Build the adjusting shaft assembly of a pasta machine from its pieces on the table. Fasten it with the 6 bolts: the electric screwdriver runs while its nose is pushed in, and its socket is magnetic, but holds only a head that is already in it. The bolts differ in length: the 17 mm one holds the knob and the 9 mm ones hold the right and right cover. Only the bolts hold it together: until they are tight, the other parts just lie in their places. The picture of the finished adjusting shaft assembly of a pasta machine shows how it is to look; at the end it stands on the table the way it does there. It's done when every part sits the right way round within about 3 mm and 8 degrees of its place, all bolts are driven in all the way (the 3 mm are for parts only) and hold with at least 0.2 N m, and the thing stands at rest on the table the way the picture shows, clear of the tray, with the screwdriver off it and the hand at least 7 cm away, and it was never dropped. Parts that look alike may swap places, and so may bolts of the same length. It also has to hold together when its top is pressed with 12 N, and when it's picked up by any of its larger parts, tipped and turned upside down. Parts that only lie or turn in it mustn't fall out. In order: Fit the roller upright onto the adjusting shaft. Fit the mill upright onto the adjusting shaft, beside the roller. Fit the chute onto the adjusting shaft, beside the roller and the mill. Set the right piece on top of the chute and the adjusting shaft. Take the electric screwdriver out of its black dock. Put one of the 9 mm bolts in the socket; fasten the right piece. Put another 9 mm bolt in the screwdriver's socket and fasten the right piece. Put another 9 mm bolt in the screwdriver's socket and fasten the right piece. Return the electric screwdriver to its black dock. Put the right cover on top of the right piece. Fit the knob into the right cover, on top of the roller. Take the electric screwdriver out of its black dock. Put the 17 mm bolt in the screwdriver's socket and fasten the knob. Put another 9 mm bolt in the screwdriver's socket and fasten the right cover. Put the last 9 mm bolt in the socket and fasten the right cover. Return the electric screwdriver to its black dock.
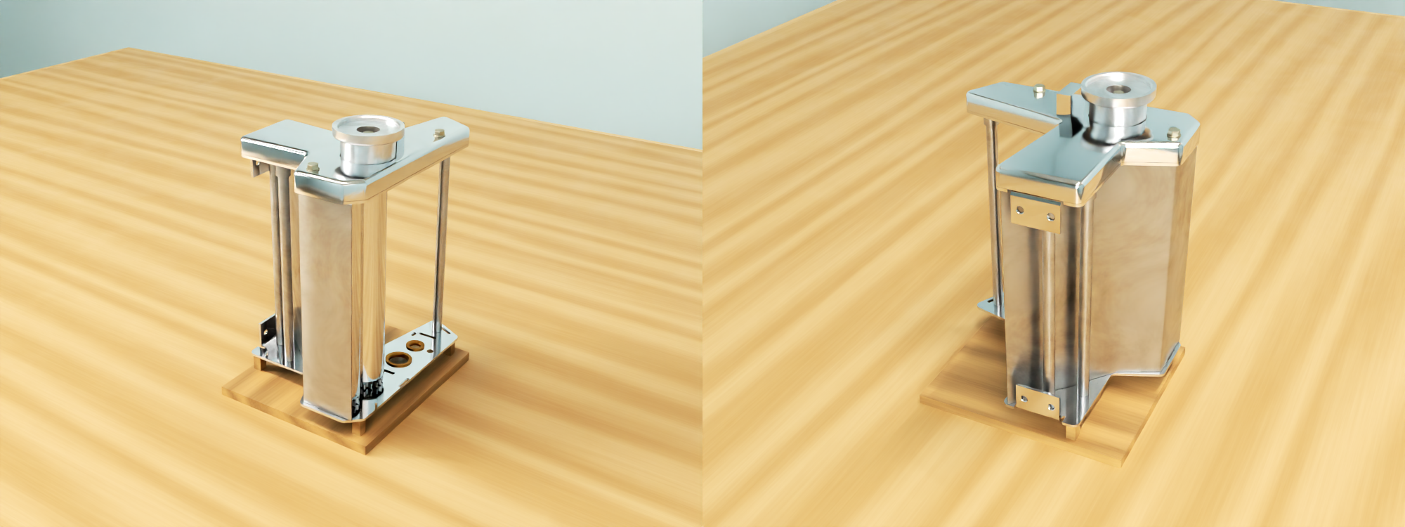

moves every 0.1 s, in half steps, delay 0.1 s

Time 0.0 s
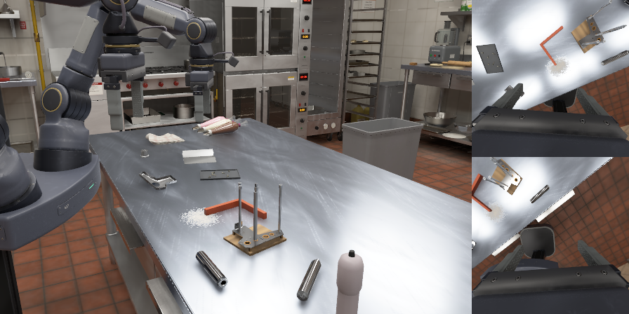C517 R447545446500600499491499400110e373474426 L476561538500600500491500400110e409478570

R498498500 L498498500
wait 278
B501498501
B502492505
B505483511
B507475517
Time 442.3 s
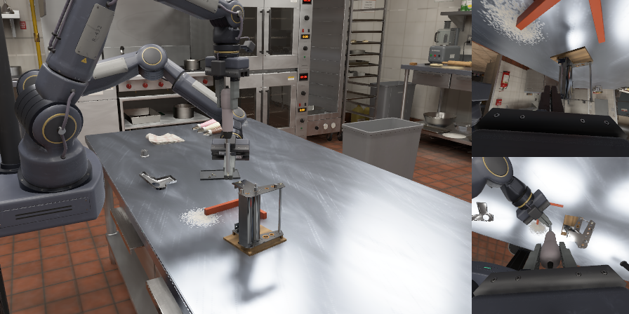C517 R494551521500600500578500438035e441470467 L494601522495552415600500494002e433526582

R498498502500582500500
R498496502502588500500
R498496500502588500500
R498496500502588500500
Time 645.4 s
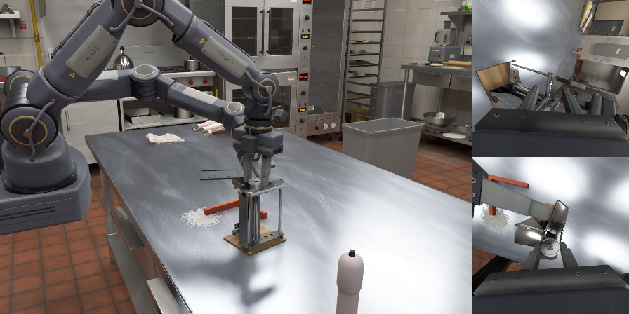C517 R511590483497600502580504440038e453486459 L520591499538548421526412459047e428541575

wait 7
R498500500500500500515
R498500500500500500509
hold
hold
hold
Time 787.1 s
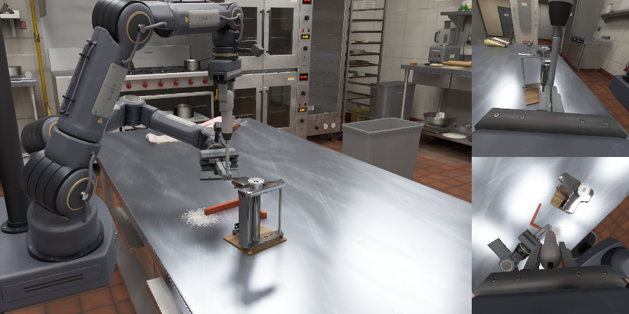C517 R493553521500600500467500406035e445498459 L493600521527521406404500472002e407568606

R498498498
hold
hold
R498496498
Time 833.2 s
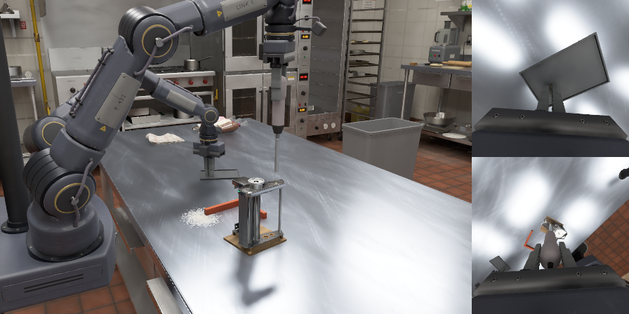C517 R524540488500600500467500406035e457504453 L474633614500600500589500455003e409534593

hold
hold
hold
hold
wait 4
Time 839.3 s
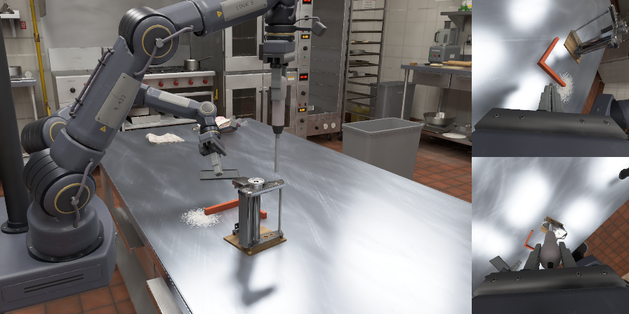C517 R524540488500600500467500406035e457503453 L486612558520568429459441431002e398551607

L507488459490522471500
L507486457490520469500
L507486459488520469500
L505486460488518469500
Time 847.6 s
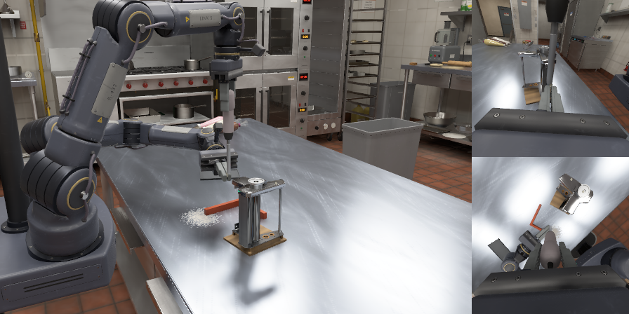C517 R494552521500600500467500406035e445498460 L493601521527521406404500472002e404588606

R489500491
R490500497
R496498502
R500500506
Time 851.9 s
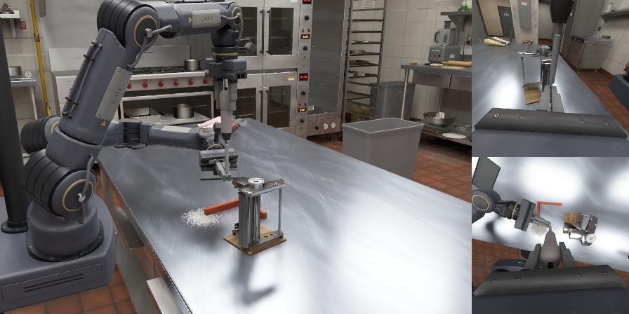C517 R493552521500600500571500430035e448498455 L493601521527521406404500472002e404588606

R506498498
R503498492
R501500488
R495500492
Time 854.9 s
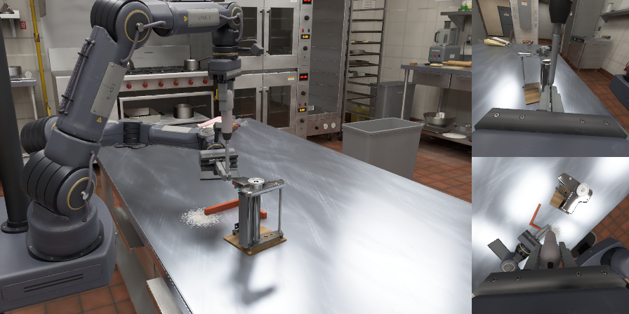C517 R493552521500600500467500406035e444497459 L493601521527521406404500472002e405588606

R498484498 L498502498
hold
hold
hold
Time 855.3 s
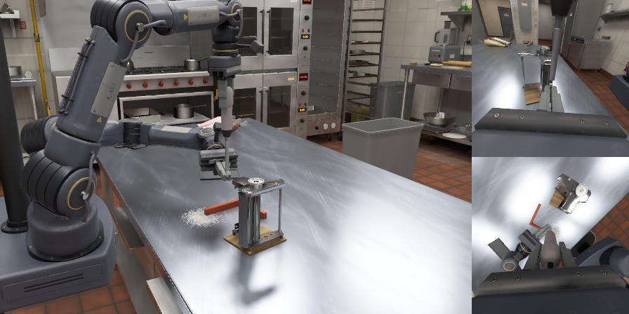C517 R493550521500600500467500406035e444497459 L493601521527521406404500472002e404588606

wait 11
R498500498
R498504498
R498506498
R498504498
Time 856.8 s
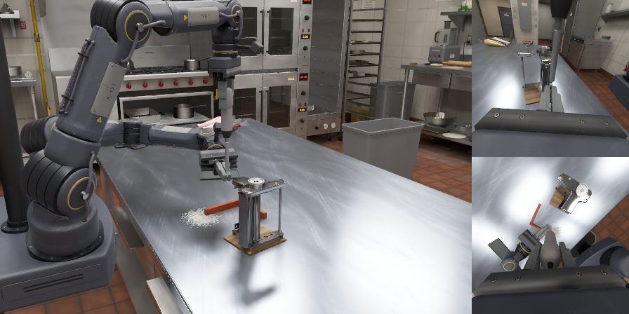C517 R493551521500600500467500406035e444497459 L493601521527521406404500472002e404588606

R498502496
hold
R498498498
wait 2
R498498498
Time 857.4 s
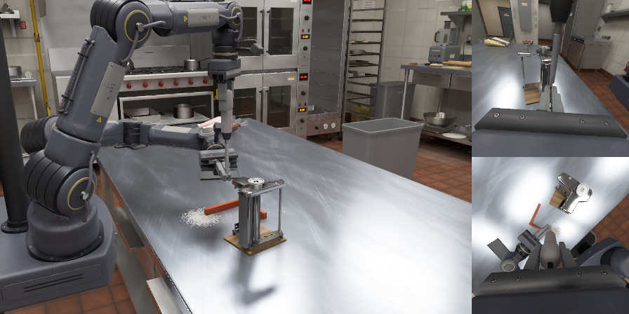C517 R493552521500600500467500406035e444497459 L493601521527521406404500472002e404588606

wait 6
R498498498
hold
hold
R498498498
hold
hold
hold
R498500498
hold
hold
hold
hold
R500498498
R504498500
R508500503
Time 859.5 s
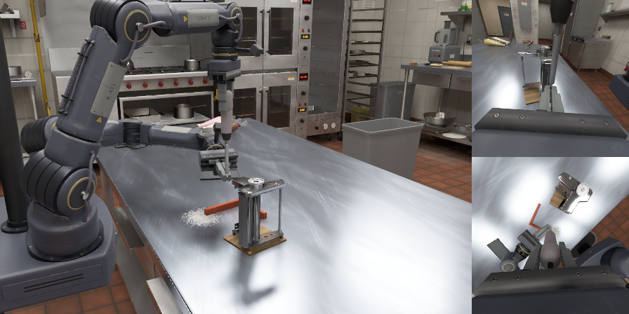C517 R493553521500600500467500406035e444497459 L493601521527521406404500472002e404588606

R508500499 L498496500
R504500494
R497498488 L498496498
R491500491
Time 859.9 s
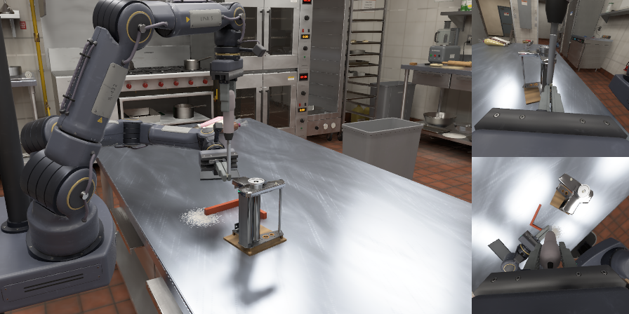C517 R494553521500600500467500406035e445498460 L493601521527521406404500472002e404588606

R490500497
R490500501
R494498504
R498498506
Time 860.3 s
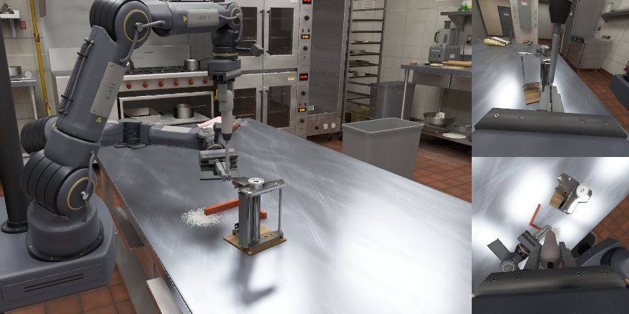C517 R493553520501600500467500406035e444497458 L493601521527521406404500472002e404588606

R504498504
R506500500
R502500494
R495500490
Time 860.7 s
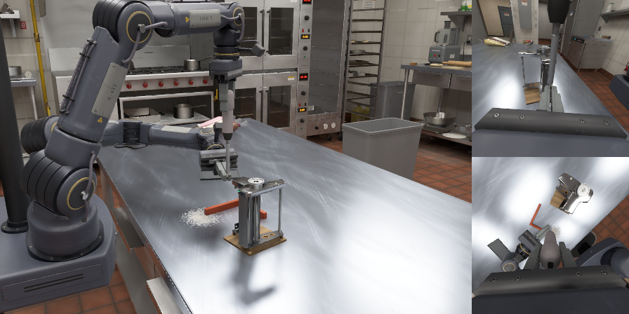C517 R494553521500600500467500406035e445498460 L493601521527521406404500472002e404588606

L498496498
R498498498500494498500
R500500502500466500500
R498500502500432500500
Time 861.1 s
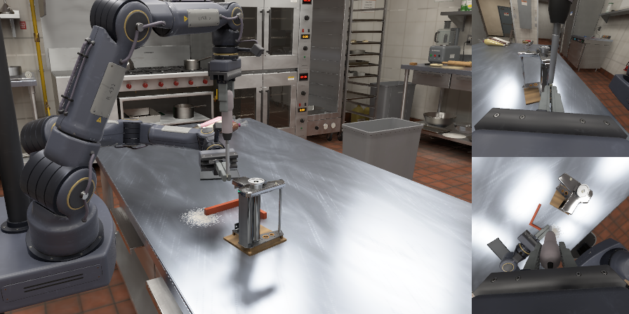C517 R493553521500600500475500403035e444497459 L493601521527521406404500472002e404588606

R498500500500414500500
R496500500500412498500
R498500500500412500500
R498500498500410500500
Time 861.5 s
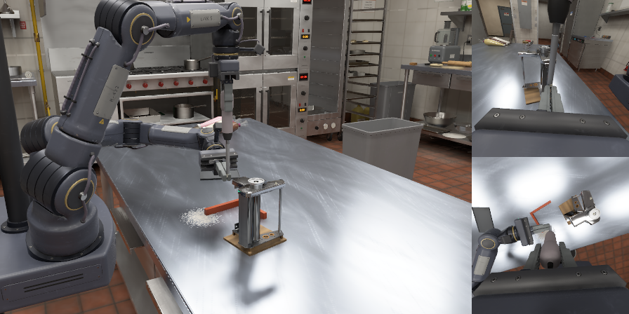C517 R493553521501600500528500404035e446498458 L493601521527521406404500472002e404588606

R498500498500414500500
R496500498500420500500
R498500498
R498500498500494500500
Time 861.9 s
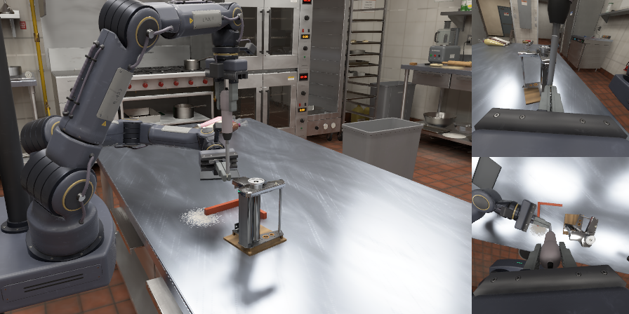C517 R493553521500600500576500435035e449499456 L493601521527521406404500472002e404588606

R498500496500518500500
R498500496500524500500
R500500496500512500500
R500500498500498500500
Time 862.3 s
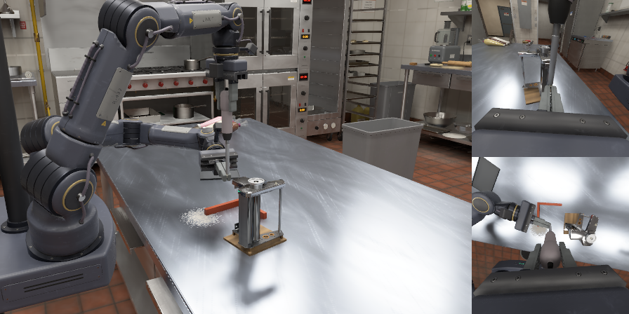C517 R493553521500600500569500428035e448499456 L493601521527521406404500472001e404588606

R500500498500494500500
R498500498
hold
hold
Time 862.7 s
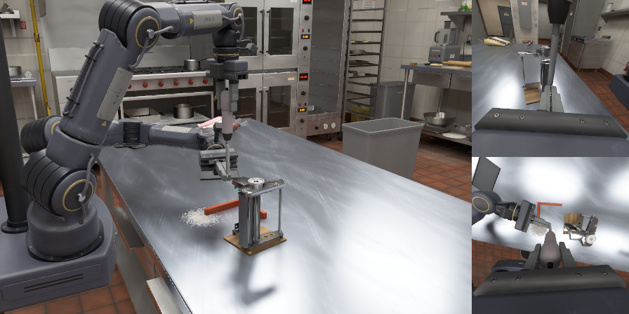C517 R493553521500600501571500430035e449499456 L493601521527521406404500472001e404588606

hold
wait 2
R498498498500524500500
R498498500500558500500
R496500500500582500500
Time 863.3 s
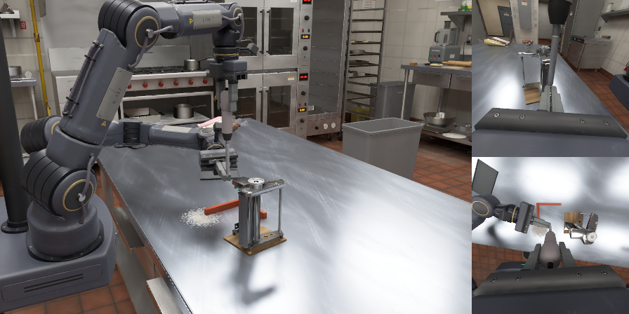C517 R493553521500600500563500422035e448499456 L493601521527521406404500472001e404588606

R496500500500588500500
R498500498500586500500
R498500498500590500500
R498500500500588500500
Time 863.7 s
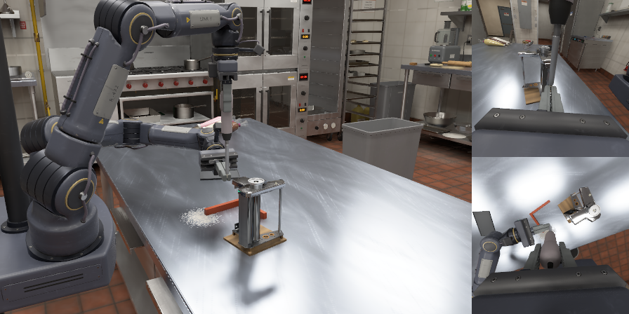C517 R493553521500600500506500400035e446498458 L493601521527521406404500472001e404588606

R498500498500586500500
R500500498500558500500
R500500498500518500500
R500500498500486498500
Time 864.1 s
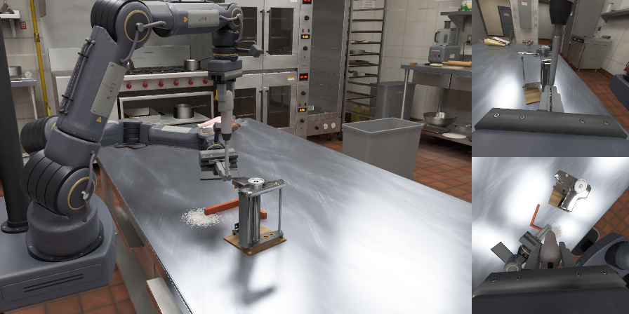C517 R493553521500600500458500409035e444497460 L493601521527521406404500472001e404588606

R498500496500474498500
hold
R500500496500500500500
R500500498500506500500
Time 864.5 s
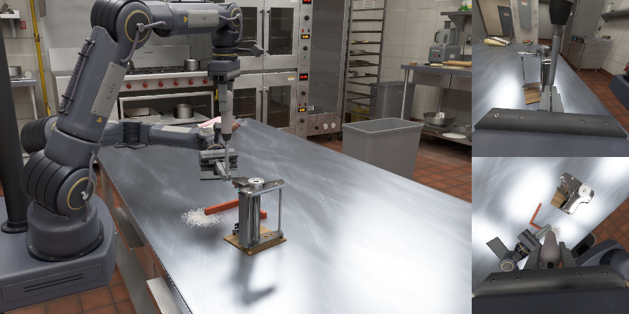C517 R493553521500600500468500405035e444497459 L493601521527521406404500472001e404588606

hold
hold
hold
hold
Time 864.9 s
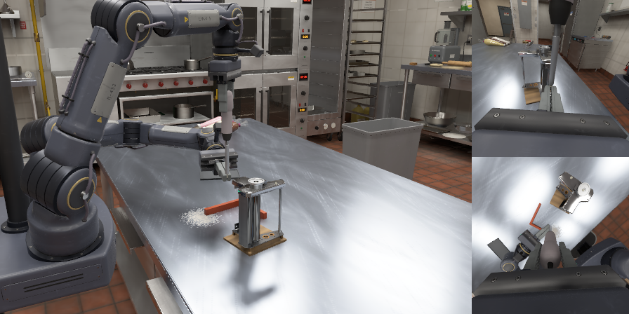C517 R493553521500600500467500406035e444497459 L493601521527521406404500472001e404588606

R498498498
R498494498
R498490498
R498486498
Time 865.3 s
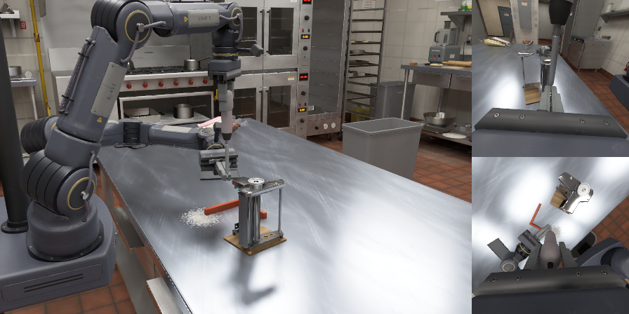C517 R493553521500600500467500406035e444497459 L493601521527521406404500472001e404588606

R498486498
R498490498
hold
hold
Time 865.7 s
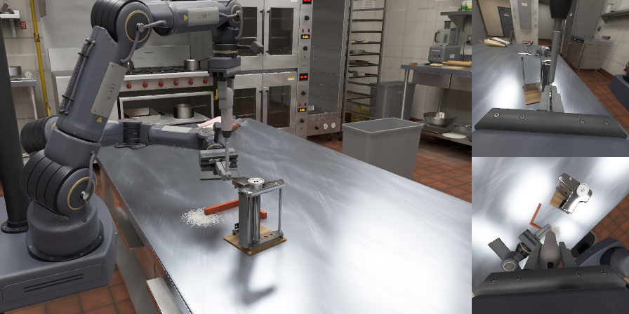C517 R493551521500600500467500406035e444497459 L493601521527521406404500472002e404588606

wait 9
R500496498
R504498498
R504500498
R502502498
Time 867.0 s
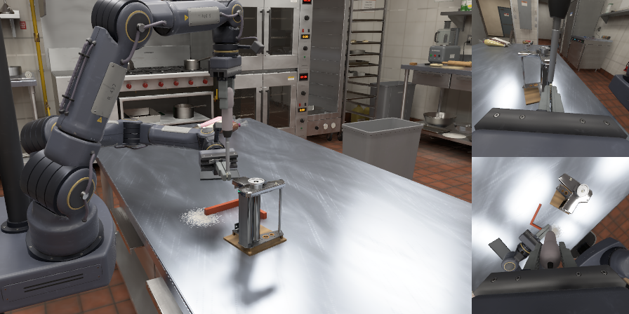C517 R494551521500600500467500406035e444498460 L493601521527521406404500472002e404588606

R500502498
R498502498
R498502498
hold
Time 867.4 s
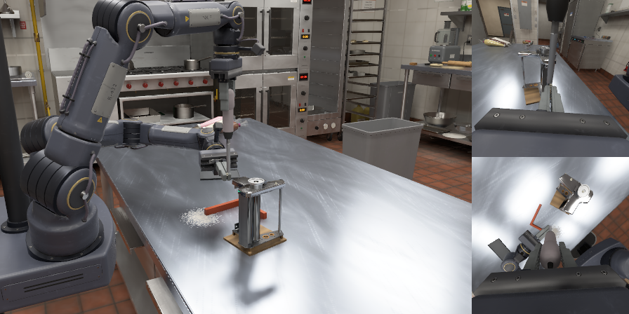C517 R494552521500600500467500406035e444498460 L493601521527521406404500472002e404588606

hold
hold
hold
R498498498
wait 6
R500498498
hold
hold
R498498496
hold
R498500498
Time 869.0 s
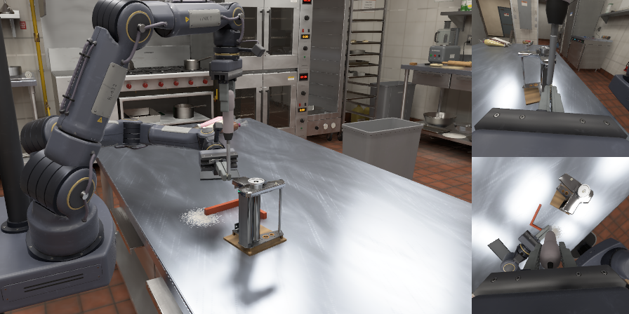C517 R494553521500600500467500406035e444498460 L493601521527521406404500472002e404588606

hold
R498498498
hold
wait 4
R494500494
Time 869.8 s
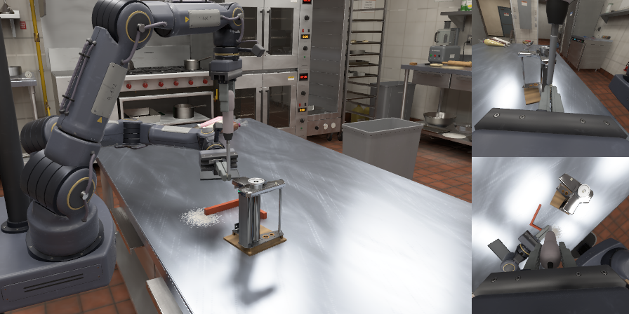C517 R494553521500600500467500406035e444498460 L493601521527521406404500472002e404588606

R487500491
R488500495
R492500503
R501500508
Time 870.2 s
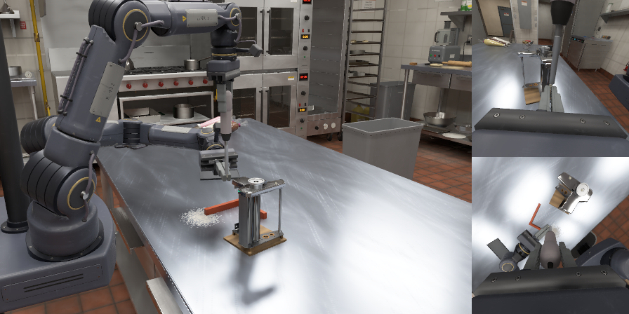C517 R492553520501600500467500406035e443497458 L493601521527521406404500472002e404588606

R507500508
R508500501
R508500493
R503498490
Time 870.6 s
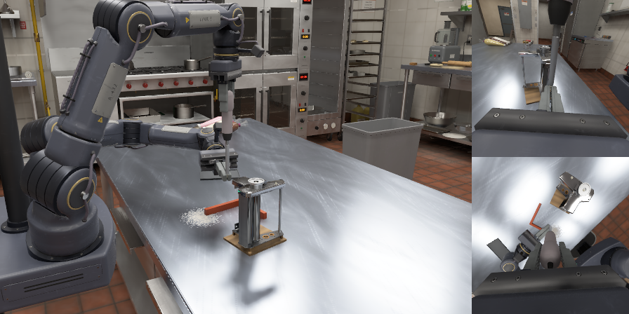C517 R494553522499600500467500406035e445498460 L493601521527521406404500472002e404588606

R499498488
R493500492
R490500495
R496498500
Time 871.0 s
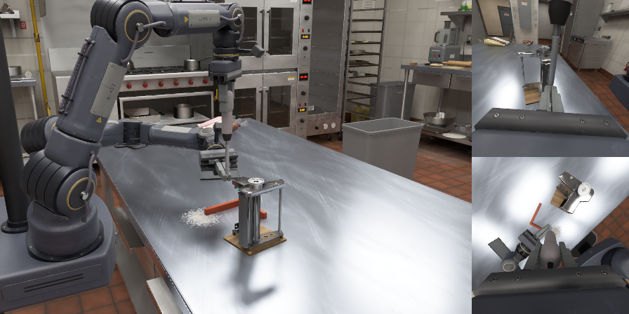C517 R493553521500600501467501406035e444497458 L493601521527521406404500472002e405588606

R502498504
hold
R500500496500498498500
R496498494500470498500
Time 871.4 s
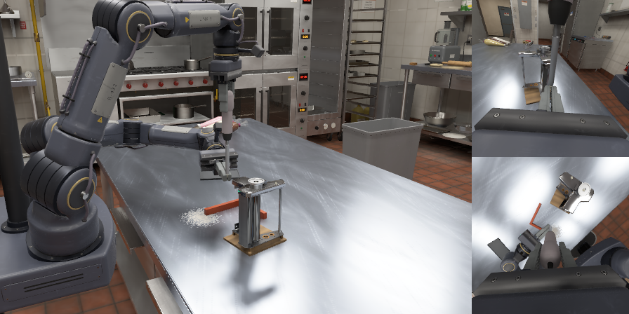C517 R493553521500600500467500406035e444498460 L493601521527521406404500472002e404588606

R498498496500436498500
R500500498498416498500
R500500498500412498500
R498500498500412498500
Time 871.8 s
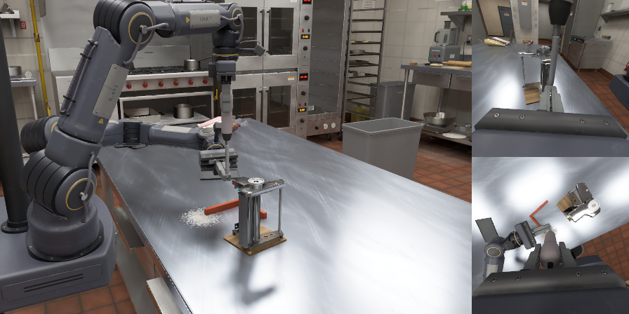C517 R493553521500600501519500402035e446498457 L493601521527521406404500472001e404588606

R498498498500412498500
R500500500500412498500
R500500500500416498500
R500498498500450498500
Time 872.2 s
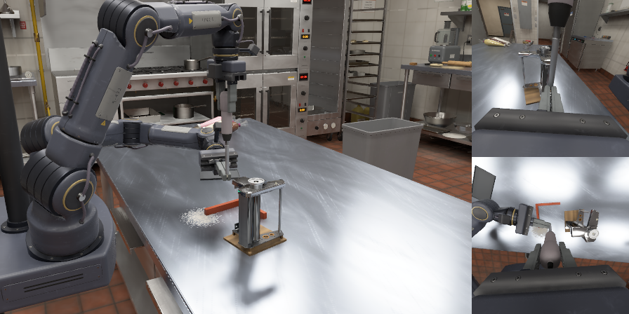C517 R493553521500600500567500426035e448499456 L493601521527521406404500472001e404588606

R498498498500490498500
R500498496500518500500
R500498496500526500500
R500498496500514498500
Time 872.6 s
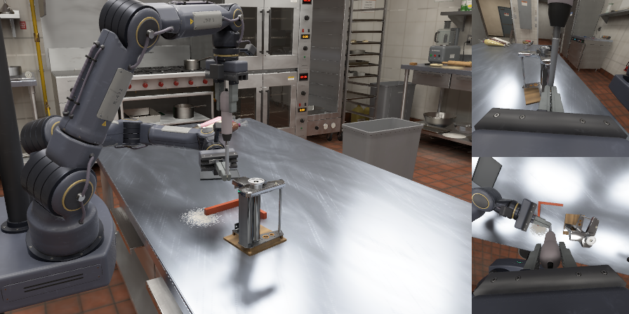C517 R493553521500600500572501430035e449499456 L493601521527521406404500472001e404588606

R498498498500498498500
R500498498500492498500
R500498498
hold
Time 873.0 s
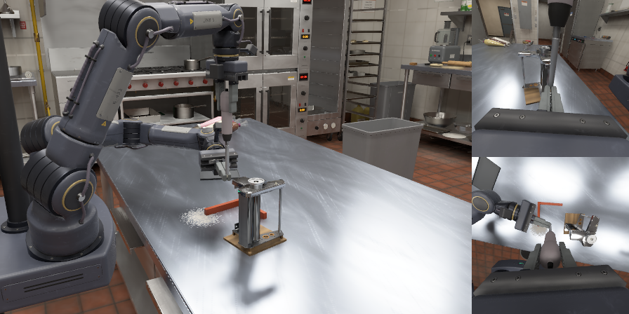C517 R493553521500600501572501430035e449499456 L493601521527521406404500472001e404588606

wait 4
L498498498500500500515
L498498498500500500509
hold
hold
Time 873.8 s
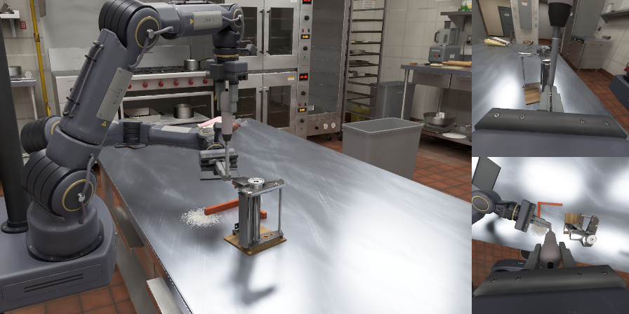C517 R493553521500600501572501430035e449499456 L493601521527521406404499472001e404588606

hold
hold
R498486498 L495496510502500500500
R498466496 L482488535506500504500
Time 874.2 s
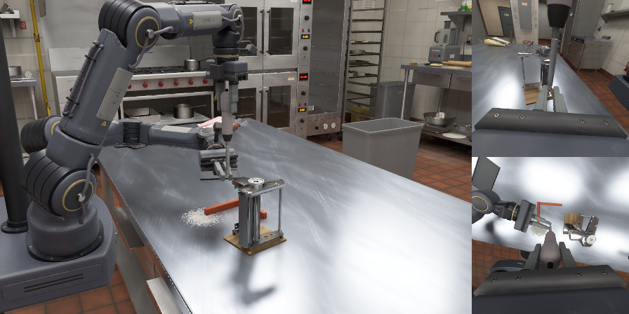C517 R493553521500600500571500430035e449499456 L493601522527522406404500472010e404588606

R499446492 L468480558511498511500
R501434482 L453472571519496519500
R506436468 L447470574526494522500
R511448451 L445470570528494524500
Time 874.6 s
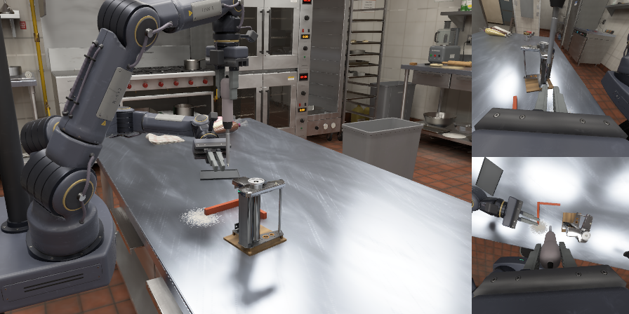C517 R494543519500600500572500430035e448498456 L486597534527533409405494470010e397578610

R516464433 L448472566528494526500
R519478419 L452474559530492526500
R522486406 L452474559530490526500
R522494404 L454476555530490524500e463420486
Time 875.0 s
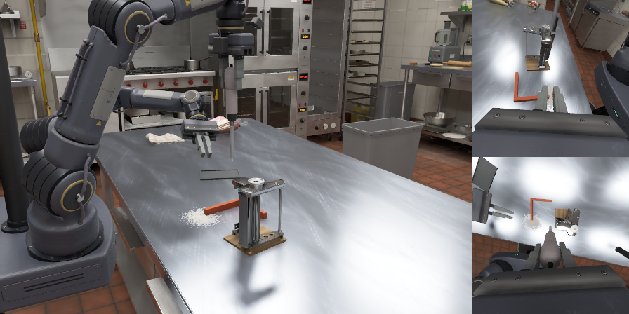C517 R497537505500600501572500430035e446497449 L476591548524555420409484462010e387557612

R522498406 L454476555530490522500
R520502414 L456476555530490522500
R515508427 L454476557530488522500
R510518445 L456476557530486522500
